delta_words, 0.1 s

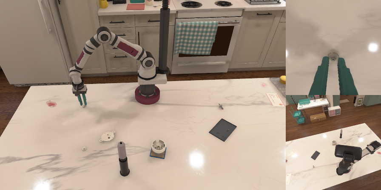R -404 934 1040, -1 100 2, -100 -1 -3, 16. Camera 964, -1 64 77, 100 2 0

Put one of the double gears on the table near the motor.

R right 1 down 12 away 1 tipnear 1 cw 2
